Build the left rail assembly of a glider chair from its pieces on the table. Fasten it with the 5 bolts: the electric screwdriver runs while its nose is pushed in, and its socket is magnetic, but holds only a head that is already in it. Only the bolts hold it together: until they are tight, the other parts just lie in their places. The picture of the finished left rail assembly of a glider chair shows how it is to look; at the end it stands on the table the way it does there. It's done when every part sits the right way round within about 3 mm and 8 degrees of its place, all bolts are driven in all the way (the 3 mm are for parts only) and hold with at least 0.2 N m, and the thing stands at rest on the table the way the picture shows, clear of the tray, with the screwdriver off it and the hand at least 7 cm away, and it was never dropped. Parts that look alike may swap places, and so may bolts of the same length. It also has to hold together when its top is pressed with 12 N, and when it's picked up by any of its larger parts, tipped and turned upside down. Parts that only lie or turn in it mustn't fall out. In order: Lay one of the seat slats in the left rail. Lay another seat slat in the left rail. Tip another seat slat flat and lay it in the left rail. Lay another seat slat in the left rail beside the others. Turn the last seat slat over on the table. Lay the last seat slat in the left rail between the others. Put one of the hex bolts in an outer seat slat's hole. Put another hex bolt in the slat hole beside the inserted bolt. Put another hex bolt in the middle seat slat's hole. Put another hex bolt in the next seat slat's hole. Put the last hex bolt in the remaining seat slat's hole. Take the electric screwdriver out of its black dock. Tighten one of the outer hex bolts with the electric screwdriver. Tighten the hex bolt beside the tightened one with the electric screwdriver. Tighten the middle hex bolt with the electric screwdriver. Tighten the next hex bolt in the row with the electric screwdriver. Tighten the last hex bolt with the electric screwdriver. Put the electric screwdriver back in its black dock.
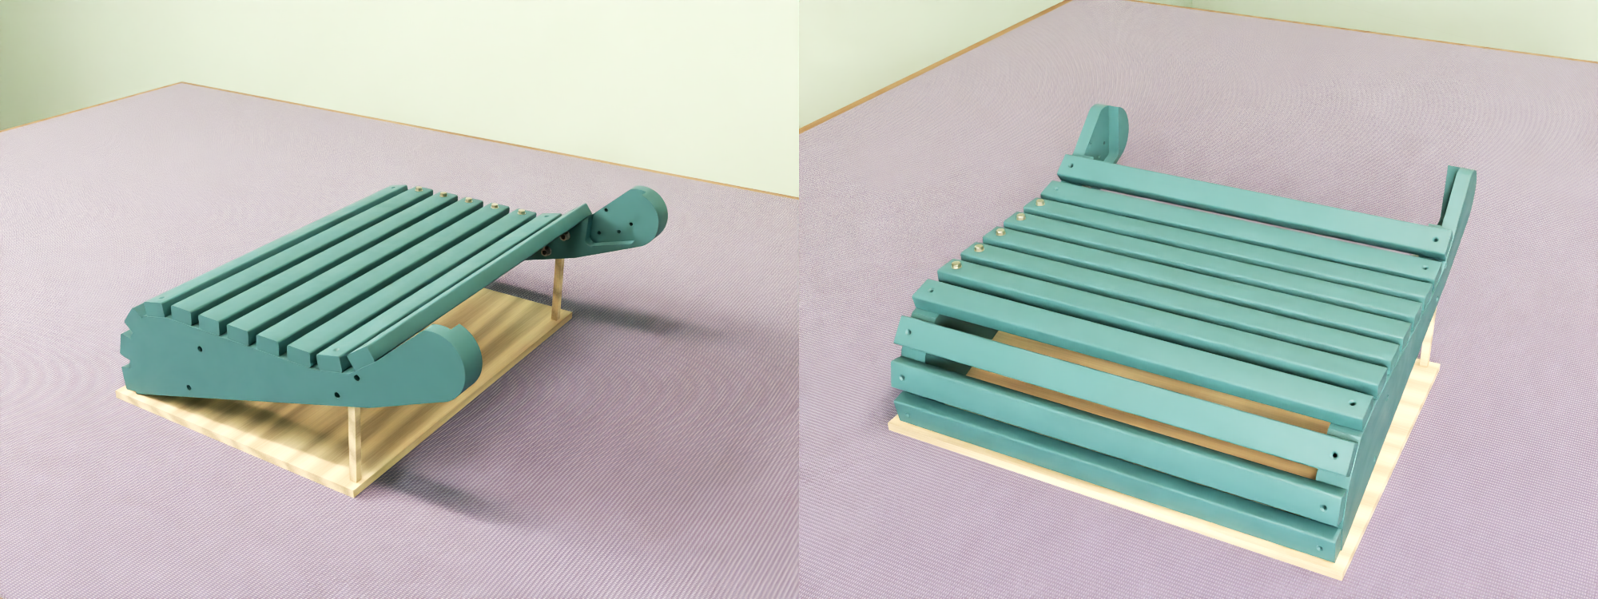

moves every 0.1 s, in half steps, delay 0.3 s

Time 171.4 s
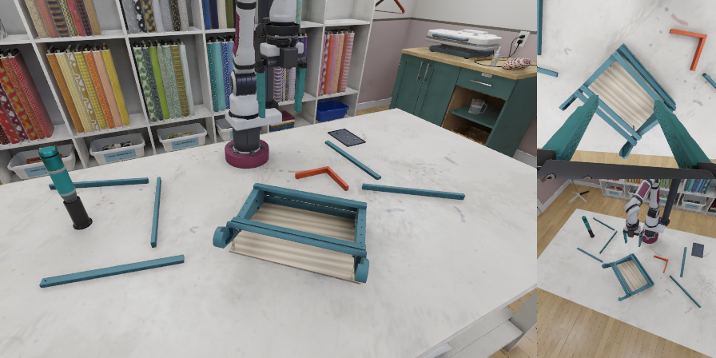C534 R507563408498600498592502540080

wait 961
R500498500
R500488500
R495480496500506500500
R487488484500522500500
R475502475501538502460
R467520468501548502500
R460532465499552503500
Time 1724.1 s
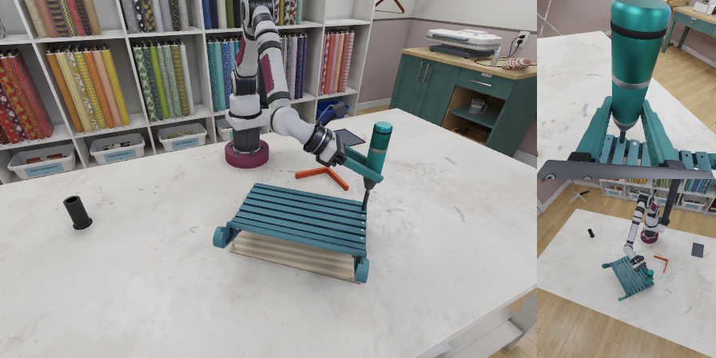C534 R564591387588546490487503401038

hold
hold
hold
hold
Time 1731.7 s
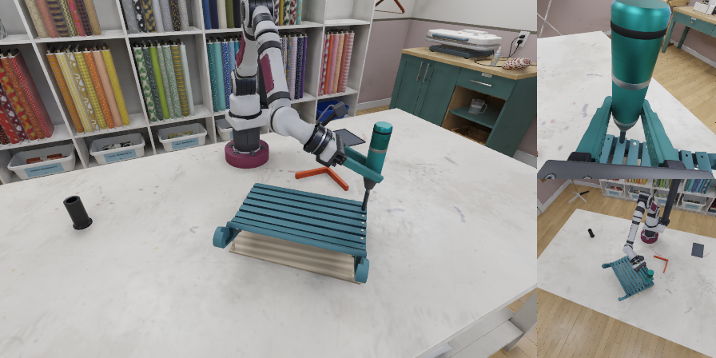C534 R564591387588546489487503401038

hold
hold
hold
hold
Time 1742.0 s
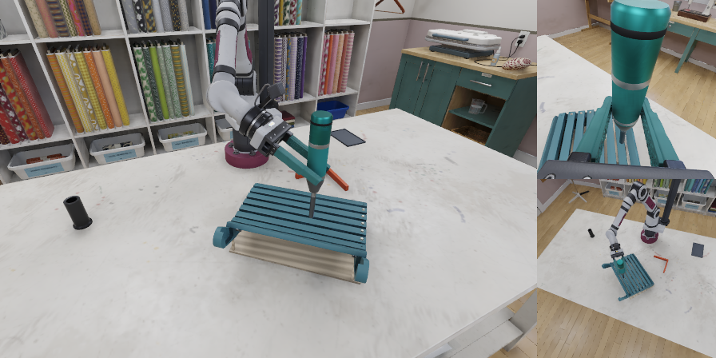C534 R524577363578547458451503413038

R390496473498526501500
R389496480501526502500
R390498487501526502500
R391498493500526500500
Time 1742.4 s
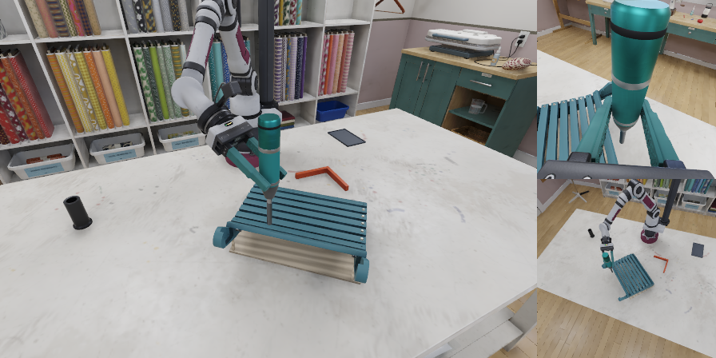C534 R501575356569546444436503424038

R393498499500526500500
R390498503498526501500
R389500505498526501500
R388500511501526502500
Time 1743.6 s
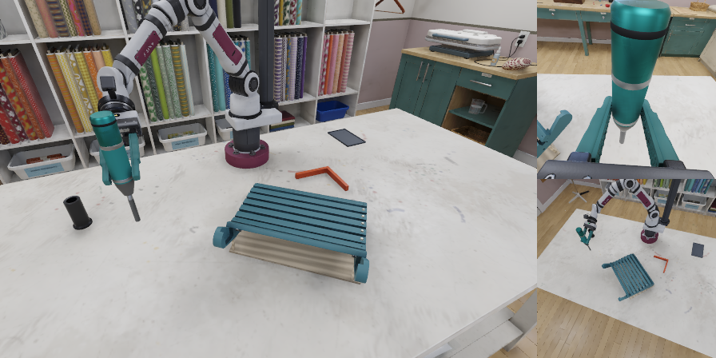C534 R430576359529547416405503469038

R401504549501526502500
R402504555501526502500
R404506559498526501500
R408508561498524501500
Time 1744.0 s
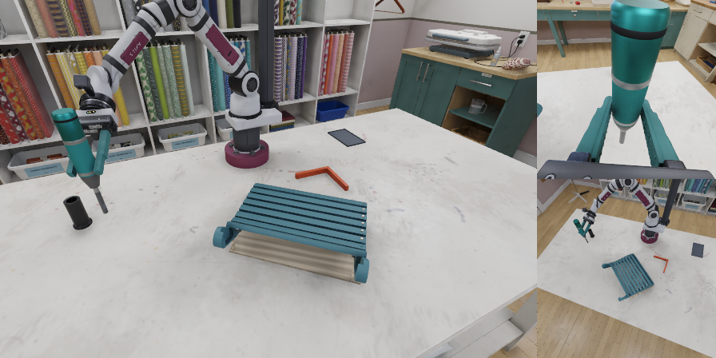C534 R408577367514547413401504486038

R411512562501524502500
R415514566503526501500
R421518568500524500500
R435526560500520500500
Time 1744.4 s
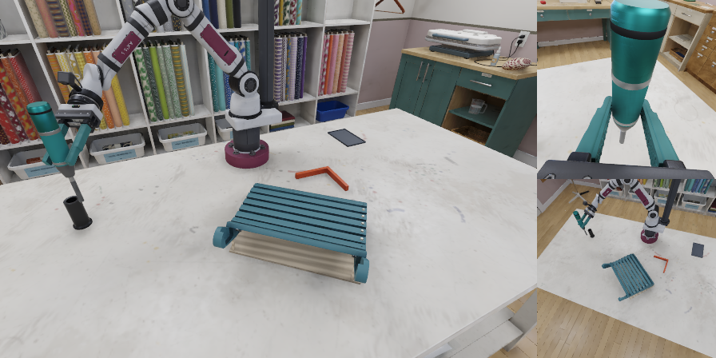C534 R388579380498546411400503505038

R451538547501516502500
R473558526
R491572509500504500500
R498574501
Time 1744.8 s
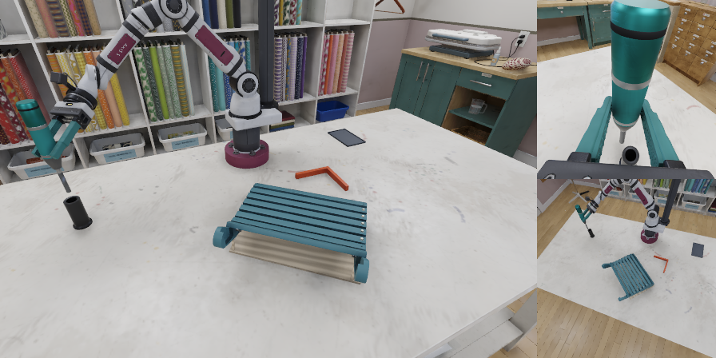C534 R371583393483546413402504521038

R500566500
R502556499
R503546501
R503534501
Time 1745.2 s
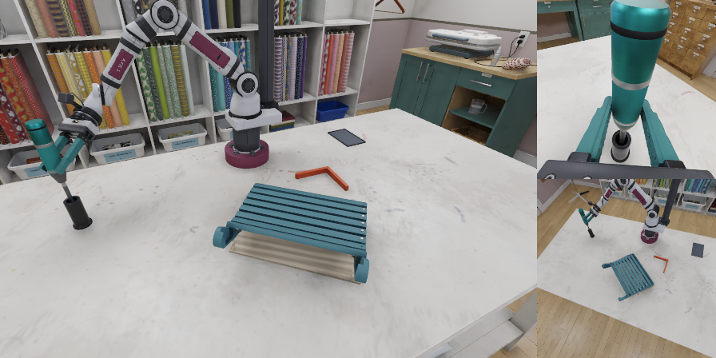C534 R367597397479546414403503525038

R500526500
R499520498
R500514500
R501510502
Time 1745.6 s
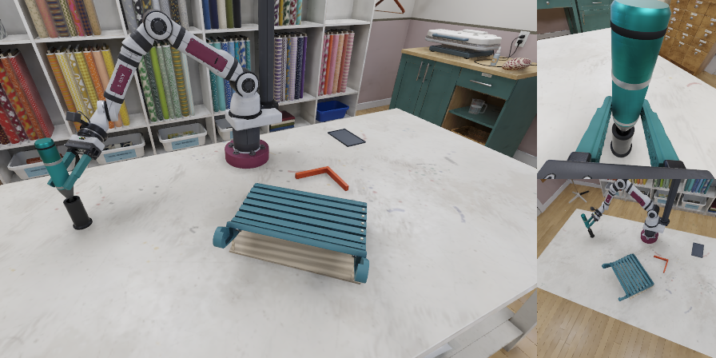C534 R368608396479546414403503525038

R501506502
R500502500
hold
hold
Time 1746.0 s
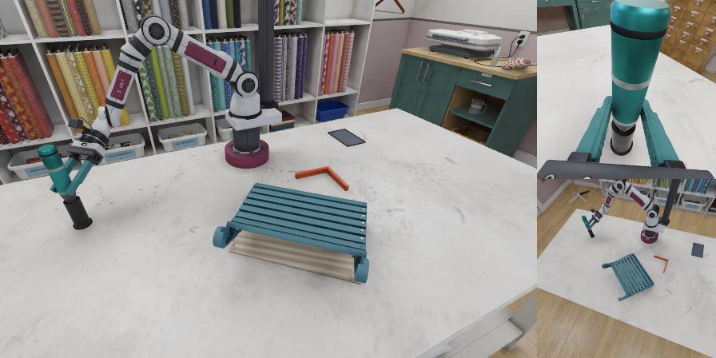C534 R367612396479547414403503525038

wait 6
R500500500501500502522
hold
hold
hold
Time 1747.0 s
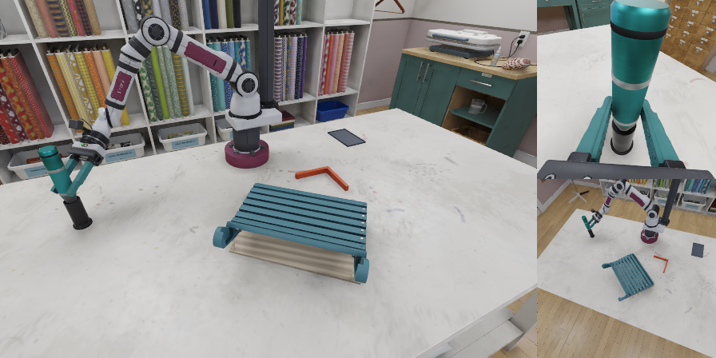C534 R368612396479547414403503525038

hold
hold
R501500506
R505498518
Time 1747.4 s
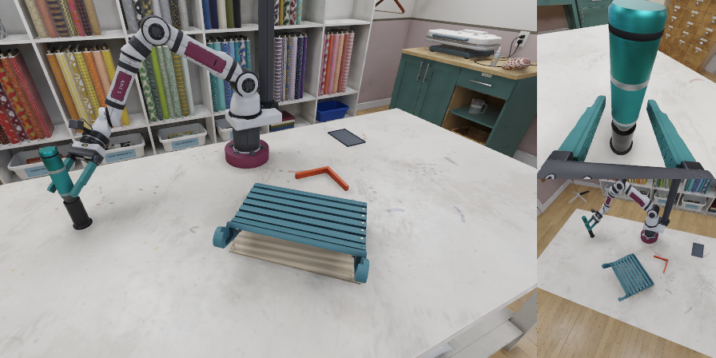C534 R367612396479547414403503525060

R511494533
R515490553
R519484565
R517476566
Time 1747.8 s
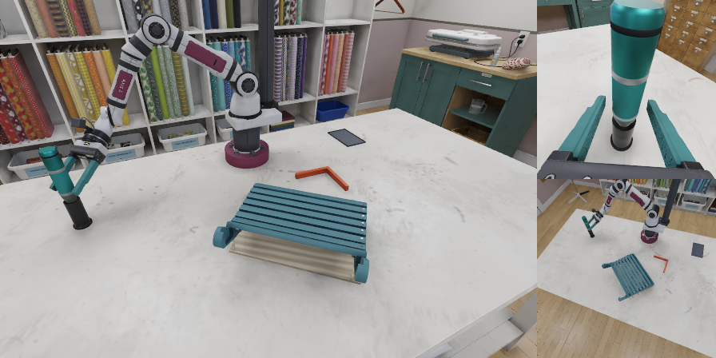C534 R368612399479547414403503525060

R514474551
R508476532
R503482514
hold
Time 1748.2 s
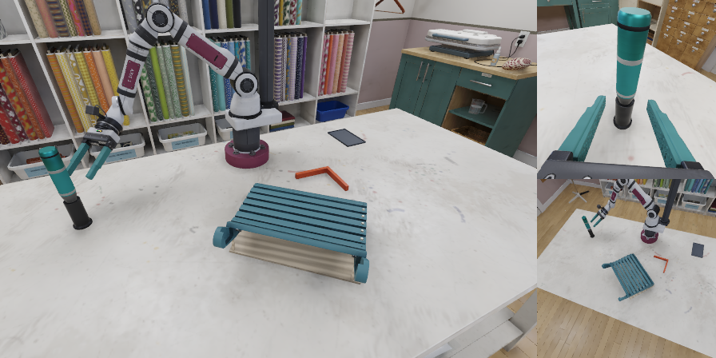C534 R372607412478547414403502526060

hold
hold
hold
hold
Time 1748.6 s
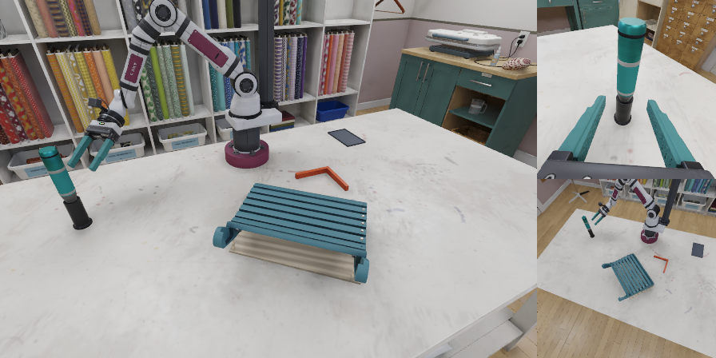C534 R373604415479547414403502525060

hold
hold
hold
hold
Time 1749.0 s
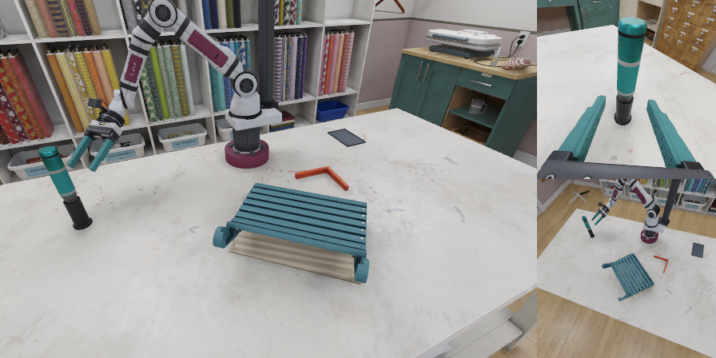C534 R373604415479547414403503525060

hold
hold
hold
hold
